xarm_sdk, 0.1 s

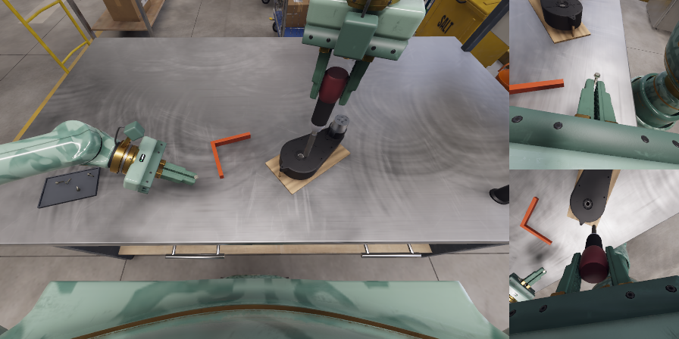R 422 -118 1078, -1 0 -100, -34 -94 0, 34. L 379 152 869, -7 -84 -54, -100 7 1, 4. Base. Head 0 60. Camera 163 0 1285, 50 0 -87, 0 -100 0
right.set_servo_cartesian([422.1, -118.0, 1077.5, 179.7, 0.2, -19.8])
right.set_gripper_position(264)
left.set_servo_cartesian([378.9, 152.4, 869.0, 179.3, -57.3, -93.6])
left.set_gripper_position(28)
base.move(0.0, 0.0, 0.0)
head.move(0.0, 59.9)

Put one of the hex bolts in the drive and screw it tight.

right.set_servo_cartesian([421.9, -117.9, 1078.4, 179.8, 0.2, -19.8])
right.set_gripper_position(191)
left.set_servo_cartesian([377.4, 100.2, 879.9, 179.3, -65.8, -93.6])
left.set_gripper_position(46)
base.move(0.0, 0.1, 0.0)
head.move(-0.2, 59.8)
